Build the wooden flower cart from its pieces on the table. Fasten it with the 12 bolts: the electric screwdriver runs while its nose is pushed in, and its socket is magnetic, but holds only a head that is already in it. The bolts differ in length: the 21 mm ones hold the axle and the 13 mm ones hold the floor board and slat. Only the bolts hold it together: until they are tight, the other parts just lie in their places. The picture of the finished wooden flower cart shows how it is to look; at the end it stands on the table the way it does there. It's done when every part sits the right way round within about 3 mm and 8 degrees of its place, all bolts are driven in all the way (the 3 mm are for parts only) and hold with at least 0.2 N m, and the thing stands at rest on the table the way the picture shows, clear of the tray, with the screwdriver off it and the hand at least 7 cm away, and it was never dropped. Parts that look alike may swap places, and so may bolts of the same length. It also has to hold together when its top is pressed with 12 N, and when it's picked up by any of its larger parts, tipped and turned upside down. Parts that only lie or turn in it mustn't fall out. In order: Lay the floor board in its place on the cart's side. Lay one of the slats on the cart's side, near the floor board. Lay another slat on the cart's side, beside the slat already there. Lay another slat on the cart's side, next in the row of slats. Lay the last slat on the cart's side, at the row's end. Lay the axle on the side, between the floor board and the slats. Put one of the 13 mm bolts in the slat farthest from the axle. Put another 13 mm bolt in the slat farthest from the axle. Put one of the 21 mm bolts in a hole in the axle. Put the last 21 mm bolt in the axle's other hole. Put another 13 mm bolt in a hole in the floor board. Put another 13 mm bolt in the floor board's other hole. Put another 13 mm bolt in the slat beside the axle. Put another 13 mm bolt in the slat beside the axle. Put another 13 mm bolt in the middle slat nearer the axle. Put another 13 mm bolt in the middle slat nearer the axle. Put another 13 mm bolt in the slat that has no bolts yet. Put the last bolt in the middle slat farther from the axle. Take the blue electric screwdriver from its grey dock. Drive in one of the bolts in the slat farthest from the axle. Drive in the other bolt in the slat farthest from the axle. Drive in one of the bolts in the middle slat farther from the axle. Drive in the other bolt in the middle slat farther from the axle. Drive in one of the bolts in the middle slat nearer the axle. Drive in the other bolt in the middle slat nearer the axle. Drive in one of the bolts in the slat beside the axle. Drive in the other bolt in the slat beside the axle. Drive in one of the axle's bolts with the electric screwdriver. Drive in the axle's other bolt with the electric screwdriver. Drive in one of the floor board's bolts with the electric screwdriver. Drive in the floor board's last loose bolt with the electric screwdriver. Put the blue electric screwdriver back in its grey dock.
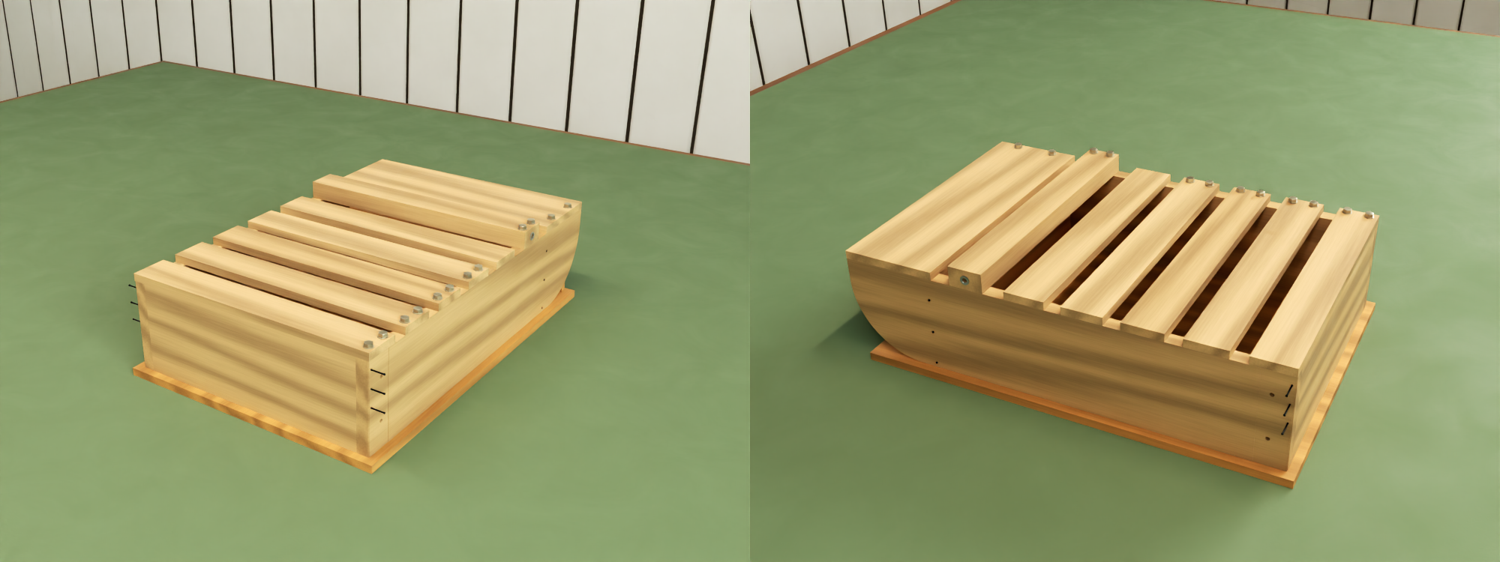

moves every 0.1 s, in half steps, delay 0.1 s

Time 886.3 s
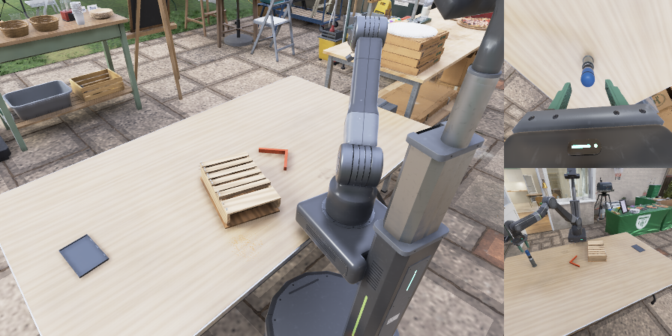C537 R624667611500600499481501598064e592579529

R496568498
R498566497
R501558494
R502540496502500499500
R500522497
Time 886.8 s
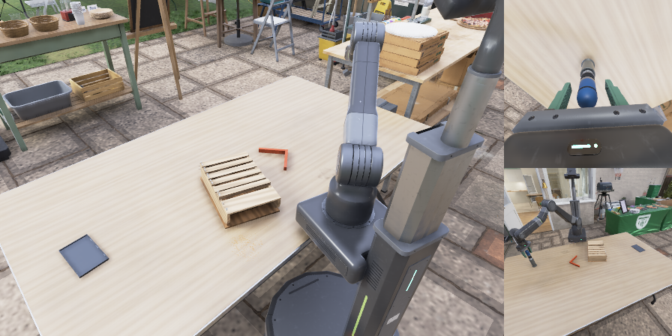C537 R624684611500600499481501598064e592585533

R499506498
hold
hold
R499498498500500500460
R499498498500500500460
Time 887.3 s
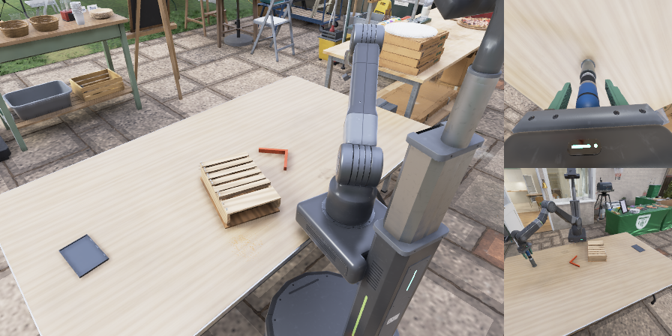C537 R624687611500600500481500598064e593586534

R499498498500500500460
R500498497500500500460
R500498497500500500468
hold
hold
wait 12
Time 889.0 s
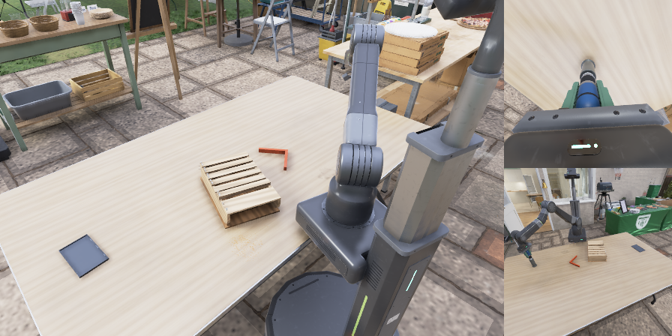C537 R624687611500600499481501598032e593586534

R499498498502500499500
hold
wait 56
R500496497
R500488497
R499476498
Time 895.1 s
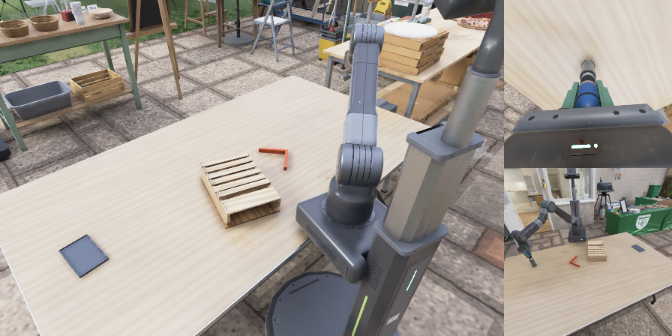C537 R624687611500600500481500598032e593586534

R498456497
R496438495
R496424495
R496420495
R490420493
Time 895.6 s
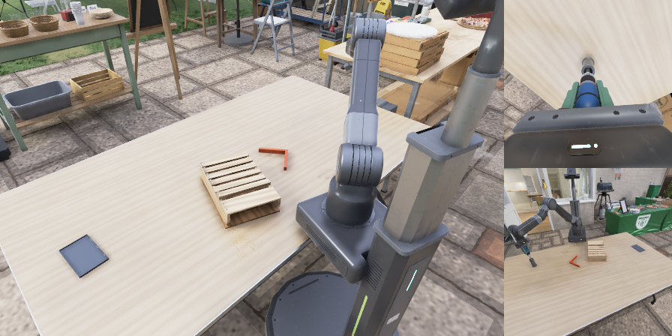C537 R623671610500600500481500598032e591580530

R479424488500498500500
R460434480
R441444469498498501500
R425456461498496501500
R413464455
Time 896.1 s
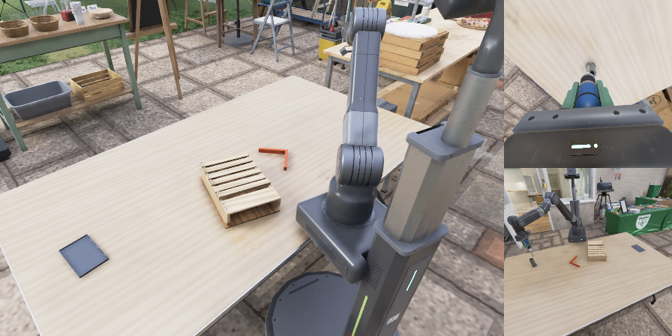C537 R612656605500600500479500598032e585569520

R405470451500496500500
R404474450500496500500
R403478448501496502500
R404480450501496502500
R405482451500496500500
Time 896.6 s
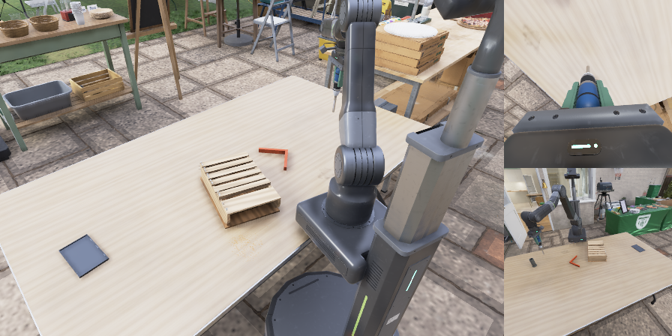C537 R586650591500600500475500597032e574557506

R408484452498496501500
R411488449498496501500
R412488446500496500500
R406488448500496500500
R401488449500496500500
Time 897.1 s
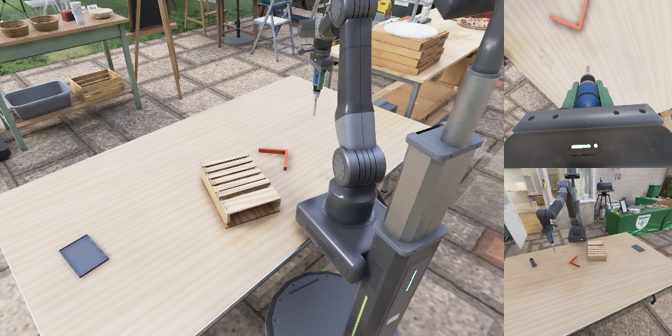C537 R565647579500600500472500596032e567552496

R401490449498496501500
R406490448500496503500
R409490449501496502500
R410492450500496500500
R407494450498496501500
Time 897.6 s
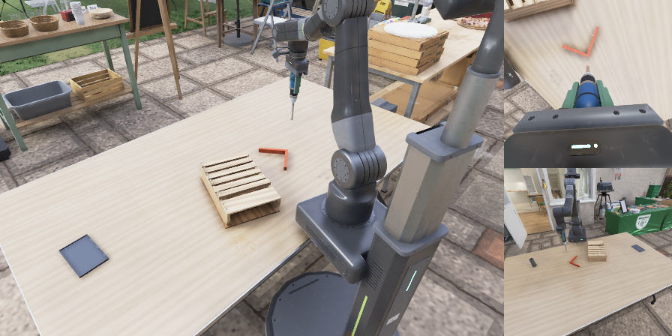C537 R539645566500600500469500595032e560548485

R405496451498496501500
R404498450501496502500
R403500448501496502500
R404502450500496500500
R405504451498496501500
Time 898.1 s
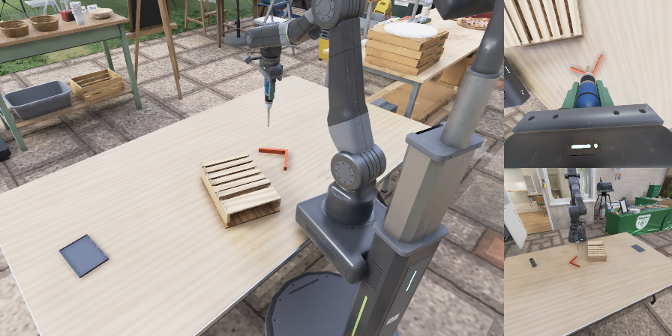C537 R513646552500600500465500594032e553547478

R407506450498496501500
R407506447500496503500
R407504453501496502500
R406506458500496500500
R407510457498496501500
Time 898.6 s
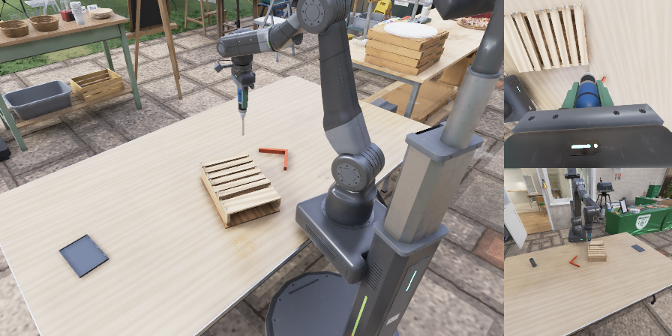C537 R488648539500600500462500592032e543549475

R411512455500496503500
R411512455501496502500
R411516455500494500500
R412520454498494501500
R422524456500494503500
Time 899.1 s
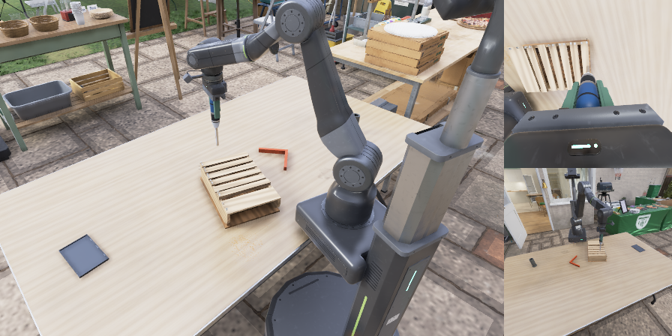C537 R461653526500600499457501590032e526556473

R437528463
R454530472
R470526483
R484520489
R495514494
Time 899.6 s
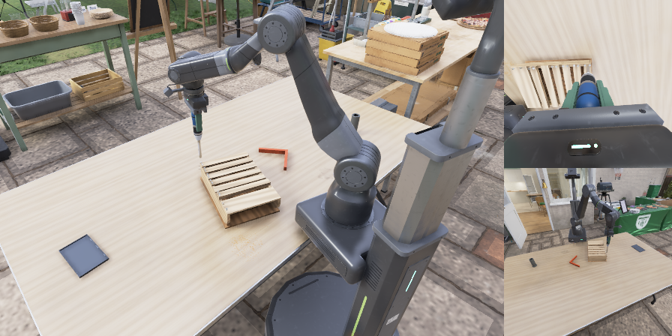C537 R449660519499600499456500590032e518560472

R502508496
hold
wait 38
R503496500
R504496505
R506498511
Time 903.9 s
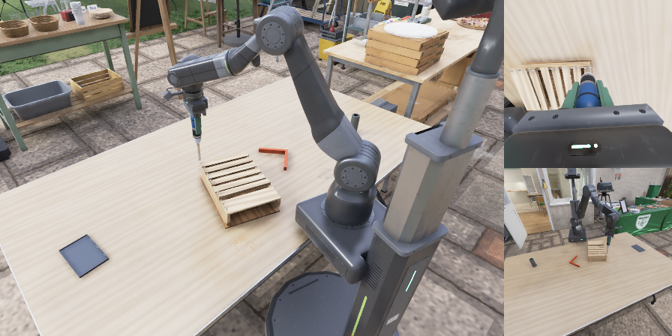C537 R449662519499600499456500590032e517561473

R507502512
R506506511
R505508506
R505510504
R506508501
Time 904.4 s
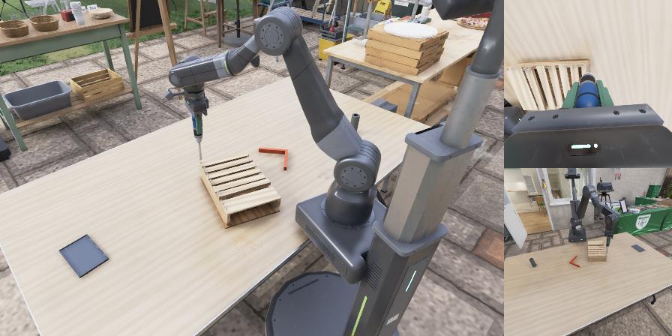C537 R449664522499600499456500590032e517562474

R504506499
R504504499
R504504499
R503502498
R503506498
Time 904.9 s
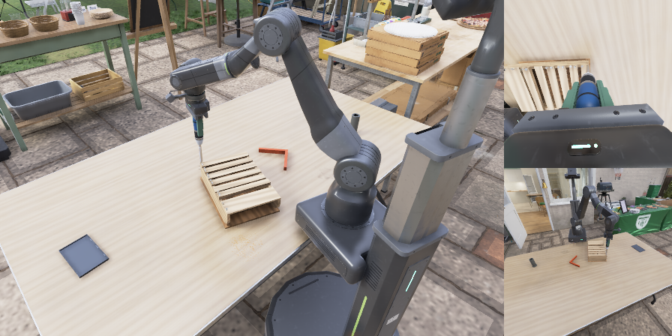C537 R450666522499600499456500590032e516562475

R505504496
R505502496
R504498495
R502496496
R502500499
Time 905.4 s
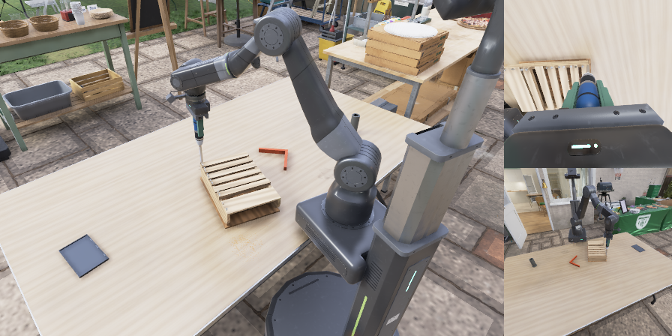C537 R450666521499600499456500590032e516562474

R503502500
R503502500
hold
hold
hold
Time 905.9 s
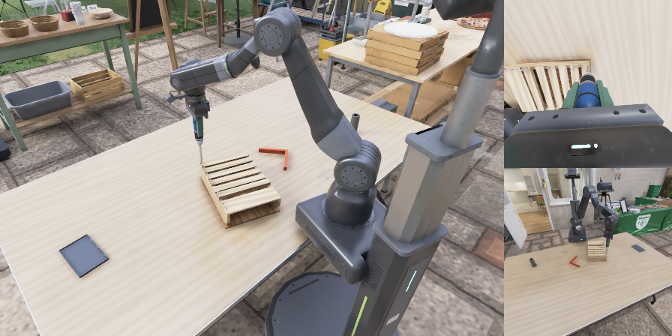C537 R450666521499600499456500590032e516562474

hold
hold
hold
hold
hold
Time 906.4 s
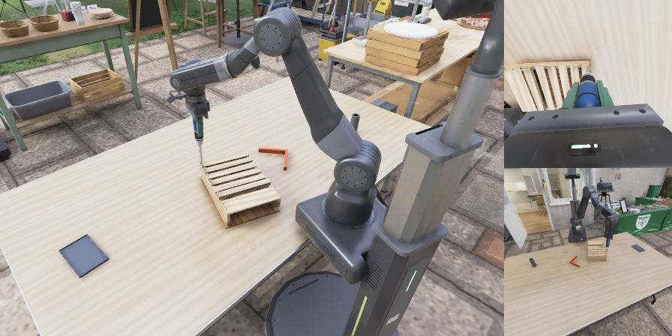C537 R450666521499600499456500590032e516562474

hold
hold
hold
hold
hold
hold
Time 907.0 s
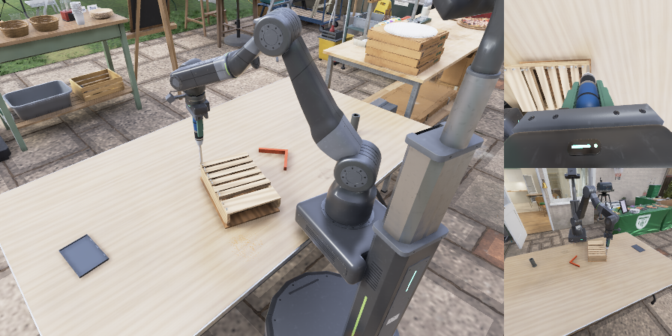C537 R450666521499600499456500590032e516562474

hold
hold
hold
hold
hold
hold
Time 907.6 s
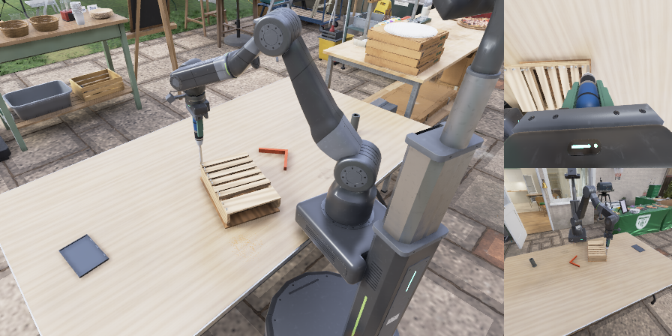C537 R450666521499600499456500590032e516562474

hold
hold
hold
hold
hold
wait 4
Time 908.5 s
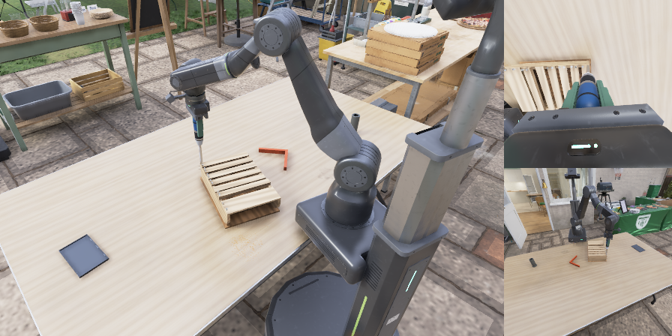C537 R450666521499600499456500590032e516562474

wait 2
R503502500
R503504500
R502506499
hold
R502506499
